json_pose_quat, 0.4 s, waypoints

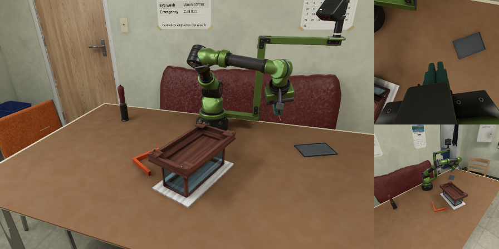R 199 319 216, -49 3 -87, -25 95 17, 6. Camera 1206 332 625, -84 -33 -43, -35 94 -3
{"arm": {"position": [0.199, 0.319, 0.216], "rotation": [0.248, 0.143, -0.957, -0.052], "gripper": 0.006}}

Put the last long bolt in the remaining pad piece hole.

{"arm": {"position": [0.272, 0.234, 0.263], "rotation": [0.351, -0.041, -0.928, -0.116], "gripper": 0.000}}
